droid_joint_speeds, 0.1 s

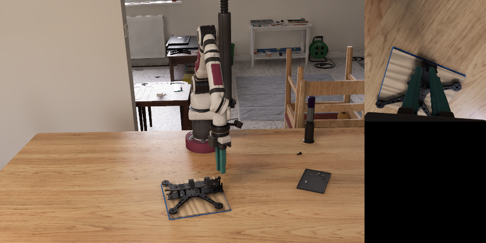R joints -12 32 109 -12 46 58, 376 76 88, 0 0 -100, 85 53 0, 14. Camera 1703 94 830, -92 -10 -38, -9 99 -6

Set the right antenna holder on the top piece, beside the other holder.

[-0.39, -0.06, -0.04, -0.04, 0.11, -0.63, 0.82]
